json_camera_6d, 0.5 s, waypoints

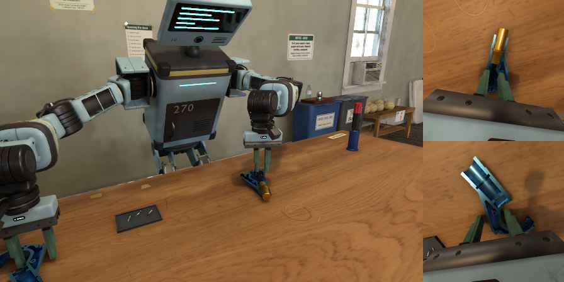R -369 243 506, 4 96 29, -92 15 -37, 46. L 160 84 762, 4 96 29, -100 4 4, 19. Base. Camera 1143, -5 -95 -29
{"right": {"position": [-0.369, 0.243, 0.506], "rotation": [0.398, 0.253, -0.882, -0.917, 0.154, -0.369], "gripper": 0.046}, "left": {"position": [0.160, 0.084, 0.762], "rotation": [-0.027, 0.292, -0.956, -0.999, 0.035, 0.039], "gripper": 0.019}, "base": [0.000, 0.000, 0.000]}

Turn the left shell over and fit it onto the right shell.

{"right": {"position": [-0.370, 0.246, 0.506], "rotation": [0.395, 0.257, -0.882, -0.918, 0.154, -0.367], "gripper": 0.046}, "left": {"position": [0.160, 0.084, 0.762], "rotation": [-0.024, 0.293, -0.956, -0.999, 0.039, 0.037], "gripper": 0.019}, "base": [0.000, 0.000, 0.000]}
